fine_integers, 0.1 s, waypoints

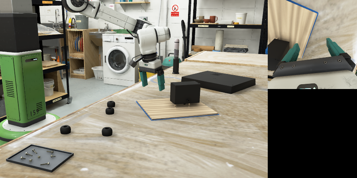R 756 -8 69, 7 20 -98, -94 34 0, 94. Base. Camera 1237 -1134 375, -44 86 -26, 89 46 0
75635,-798,6892,-17043,24218,1767,9400,0,0,0

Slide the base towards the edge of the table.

75634,-790,6897,-17019,24344,1693,9400,1942,5994,1
